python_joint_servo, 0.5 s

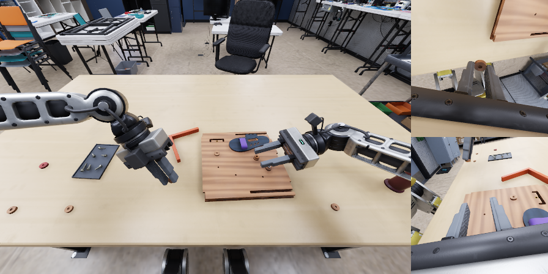R joints 45 67 -67 99 -29 64 -103, 365 -162 871, -14 96 -26, 99 15 4, 36. L joints 90 53 -100 123 -66 64 -123, 296 92 878, -31 -46 -84, 0 -88 48, 19. Torso joints 344. Base. Head 0 47. Camera 120 0 1217, 68 0 -73, 0 -100 0
right.servo_j([0.791, 1.172, -1.173, 1.733, -0.500, 1.121, -1.796])
right.gripper.move(0.036)
left.servo_j([1.575, 0.924, -1.743, 2.144, -1.150, 1.113, -2.155])
left.gripper.move(0.019)
torso.move(0.344)
base.move(0.000, 0.000, 0.000)
head.move(0.000, 0.819)

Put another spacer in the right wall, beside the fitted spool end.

right.servo_j([0.655, 1.213, -1.142, 1.916, -0.296, 0.874, -1.898])
left.servo_j([1.449, 0.795, -1.631, 2.004, -0.952, 0.869, -2.381])
left.gripper.move(0.013)
torso.move(0.343)
